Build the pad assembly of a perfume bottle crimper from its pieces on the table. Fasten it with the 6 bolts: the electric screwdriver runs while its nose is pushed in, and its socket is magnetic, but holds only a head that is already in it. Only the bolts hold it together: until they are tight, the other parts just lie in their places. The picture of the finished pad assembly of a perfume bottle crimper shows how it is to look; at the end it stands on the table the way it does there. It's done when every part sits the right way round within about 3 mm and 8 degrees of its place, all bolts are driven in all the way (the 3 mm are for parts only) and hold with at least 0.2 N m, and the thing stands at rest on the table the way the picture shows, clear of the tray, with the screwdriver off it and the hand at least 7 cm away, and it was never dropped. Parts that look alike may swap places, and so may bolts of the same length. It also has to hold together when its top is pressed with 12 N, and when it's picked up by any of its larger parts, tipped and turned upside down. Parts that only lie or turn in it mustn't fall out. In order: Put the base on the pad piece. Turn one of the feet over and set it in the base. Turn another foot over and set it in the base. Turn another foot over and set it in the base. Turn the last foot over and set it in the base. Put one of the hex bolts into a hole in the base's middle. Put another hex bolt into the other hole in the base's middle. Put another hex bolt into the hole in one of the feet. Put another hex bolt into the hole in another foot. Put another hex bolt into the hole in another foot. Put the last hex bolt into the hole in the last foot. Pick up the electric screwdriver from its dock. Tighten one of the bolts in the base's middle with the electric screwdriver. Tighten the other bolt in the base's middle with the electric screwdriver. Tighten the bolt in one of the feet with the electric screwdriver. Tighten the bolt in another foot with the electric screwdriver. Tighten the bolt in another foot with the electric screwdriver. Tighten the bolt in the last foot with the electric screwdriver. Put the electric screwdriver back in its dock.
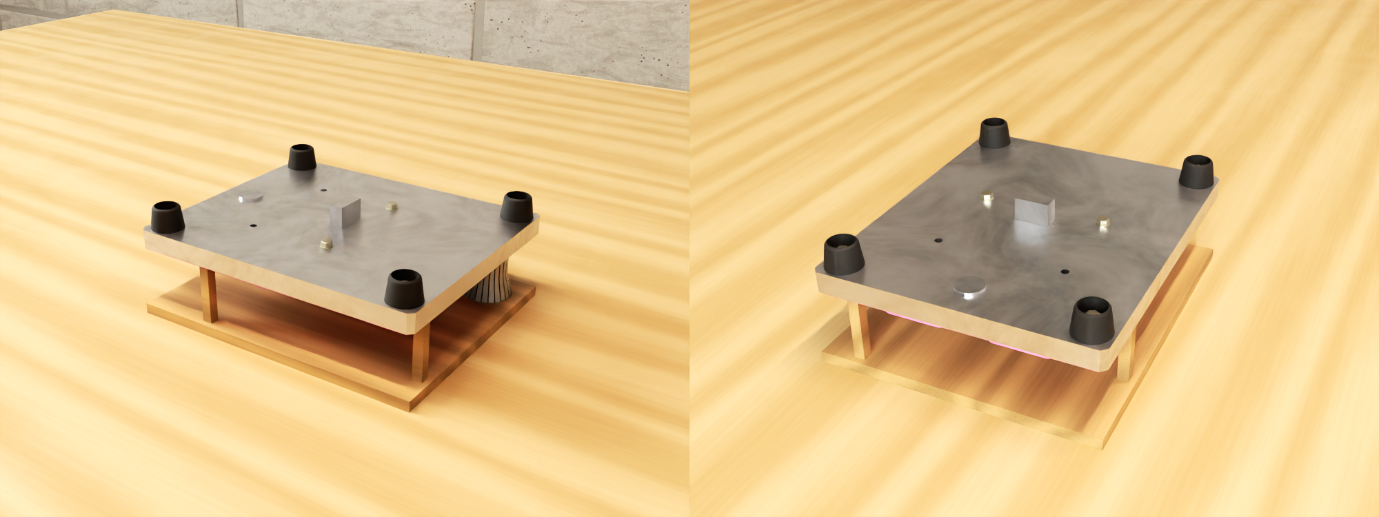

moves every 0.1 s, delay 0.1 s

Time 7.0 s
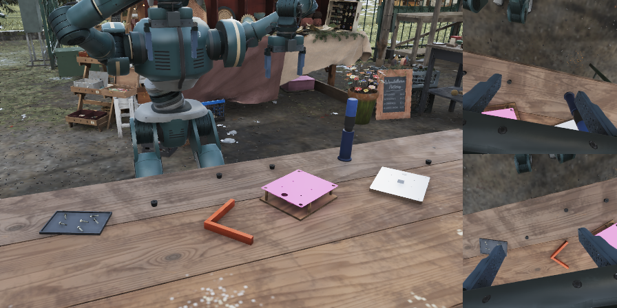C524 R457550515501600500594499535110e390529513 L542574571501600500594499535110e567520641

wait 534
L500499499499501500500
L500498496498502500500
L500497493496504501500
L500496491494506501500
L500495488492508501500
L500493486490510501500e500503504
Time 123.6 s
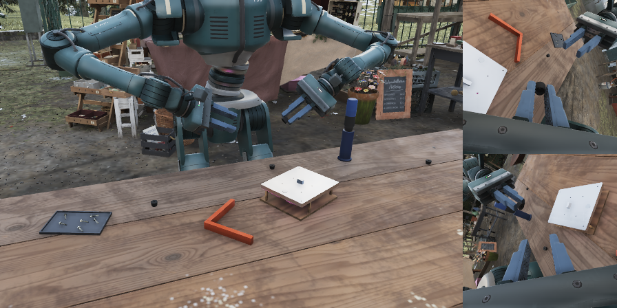C524 R499587482583548529492561421030e388542497 L535588494424556468436443551015e621550573

R470522492494499518500 L508522507507501482500
R470522493494500517500 L509522507507501482500
R469521493493500517500 L509522507507500483500
R468520494493500517500 L509522507507500483500
R468521493494500517504 L509521507508501482500
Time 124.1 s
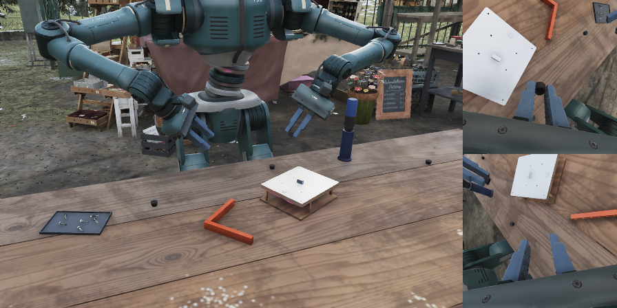C524 R482599478562575522475546415030e384536499 L540600497446581478420460545015e621546566

R469522494494500517500 L509521506508501482500
R469521494493500517497 L509520506507500483500
R469519494493500517500 L509520507507500483500
R468519494494500517500 L509519507507501483500
R469519494494500517500 L509519507507501483500
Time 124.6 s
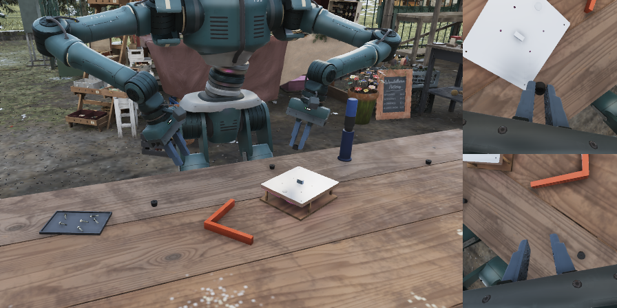C524 R465610475535593512463525410031e382534501 L545612501476597490411482542015e616546555

R470519494494500517500 L509518506507500484500
R470521494494500517500e504500496 L507519505506500487500e488502481
R473523493494500516500 L505519503504500491500
R479525494495500512500 L502517501502500495500
R485528497497500508500 L500513501
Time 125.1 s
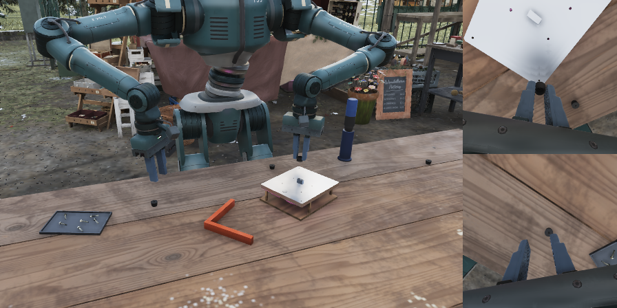C524 R448623471504600501459502409031e384535500 L548623503500600501409499541015e609548545

R491529499498500505500 L499507501
R496526499
R499521500
R500514501
R500507501
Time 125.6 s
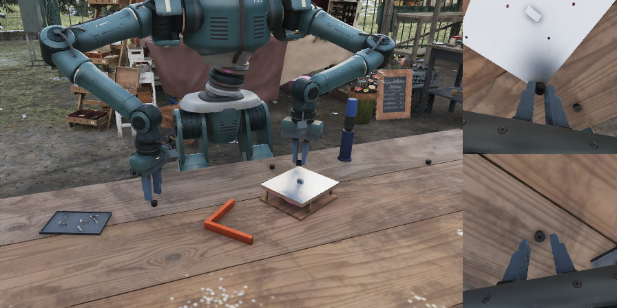C524 R445636471499600499459499409031e387540497 L548625504500600501409499541015e609549544

hold
hold
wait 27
L501501500
R500504499 L501505500
R501508499 L501508500
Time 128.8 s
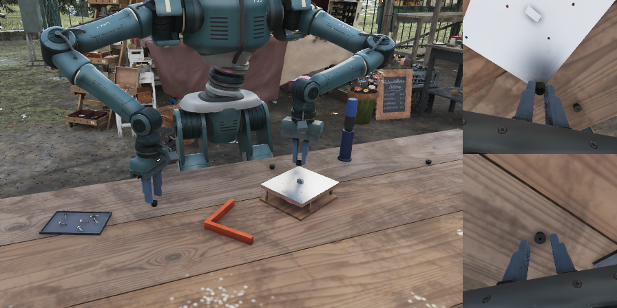C524 R445636471499600499459499409031e387541497 L548625504499600501409499541015e609549545

R501509500 L501507499
R500507500 L501505499
R500504500
hold
hold
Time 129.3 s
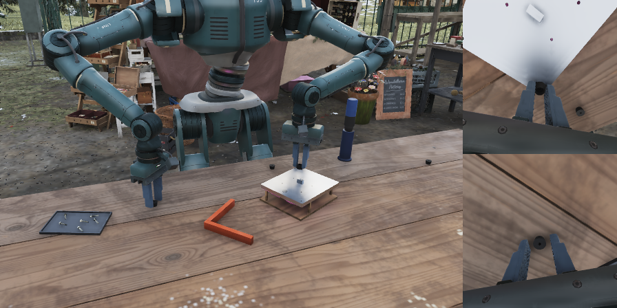C524 R445640470499600499459499409031e388542496 L549627503500600501409499541015e608550545

R500500500500499500481 L500501500500500500515
L500501500500500500513
hold
hold
R500497500 L500497500
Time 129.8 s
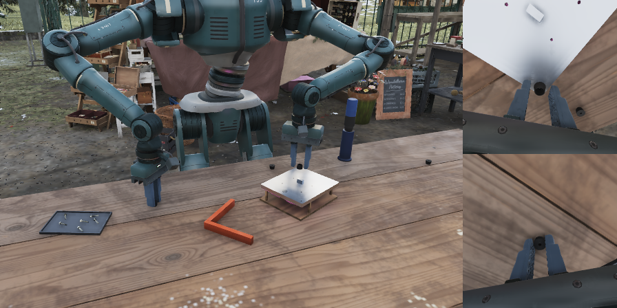C524 R446640470499600499459499409017e389542496 L549628503500600501409499541028e608551545

R500488500500500500494 L499489500
R501477500 L499480500500500502500
R506466501501500498500 L497475498498500507500
R513460503503500494500 L496475496495500511500
R523464506505500489500 L495478495494500514500
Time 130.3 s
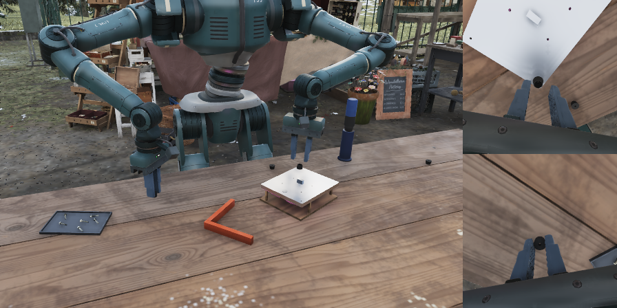C524 R447630471501600499459500409017e386539498 L548620503495600499409495541028e611548546

R531470509506500485500 L494481495494500516500
R534476509507500483500e498493501 L493482495494500517500
R535479508507500482500 L493481494494500517500
R534480507507500482500 L492481494494500517500
R534479507507500482500 L492481494494500517500
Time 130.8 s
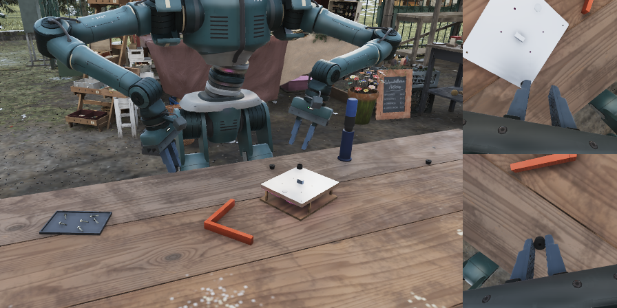C524 R463614475527596510462520410017e384534500 L545609500466593488414474543028e618545558

R534478507507500483500 L492480495493500517500
R534478508507500483500 L492481496493500517500
R534478508506501482500 L493481495494500517500
R533478508506501482500 L493480495494500516500
R533478509507500482500 L494480495493500516500
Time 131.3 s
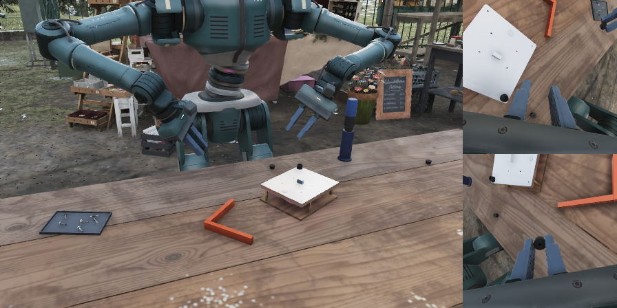C524 R481602478557580520472542414017e385536499 L540598497439576479425454547028e621546568

R534477508507500482500 L494480495493500517500
R534478507507500483500 L495481495494500517500
R533478507506500483500 L494480495494500517500
R531478507506500483500e509511494 L495480495494500517500
R530477507507500482500 L496480495493500517500
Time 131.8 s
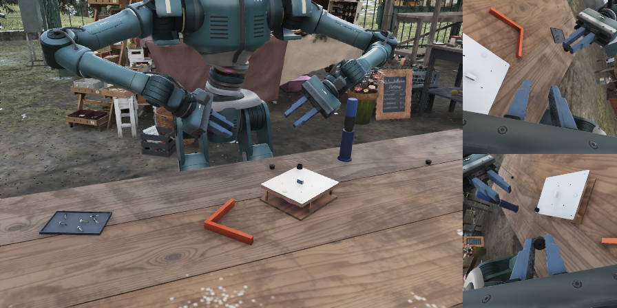C524 R500590483579555529489559420017e389542496 L537587495419551471442439554028e622550575

R530476506507500482500 L496479495493500517500
R531475506506500483500 L495478495494500516500
R531475507506500483500 L495479495494500516500
R529477507506500484500 L496480496494500516500e493516503
R525480506506501486500 L498484497495500514500
